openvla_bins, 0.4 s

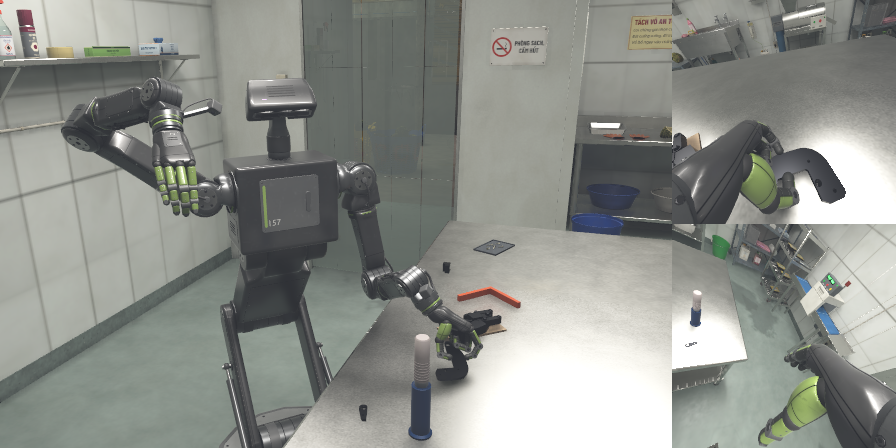R -293 -45 1101, 2 95 30, 39 27 -88, 96, tips 15 -12 123, 21 106 124, 4 106 125, -13 107 122, -28 104 102. L 297 332 1353, 2 99 -13, -100 2 1, 17, tips 18 -24 108, 17 -67 108, 7 -45 62, -10 -43 56, -21 -42 51. Base. Camera 749, -2 -95 -30

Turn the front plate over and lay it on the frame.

128 128 128 128 128 128 255 128 128 128 128 128 128 128 128 128 128 128 128 128 128 128 136 98 140 126 165 144 5 128 128 128 128 128 128 128 128 128 128 128 128 128 128 128 128 128 128
